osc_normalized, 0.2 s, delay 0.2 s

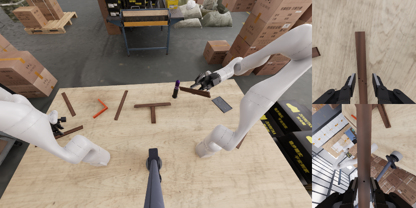R 332 -262 321, -37 91 -17, -57 -37 -73, 28. L 245 623 73, 0 0 -100, -94 -33 0, 38. Camera -89 -5 814, 56 -4 -83, -7 -100 0

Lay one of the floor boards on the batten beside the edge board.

[0.000, 0.000, 0.000, 0.000, 0.000, 0.000, 0.59, -0.044, 0.138, -0.074, -0.002, 0.003, 0.015, 0.11]
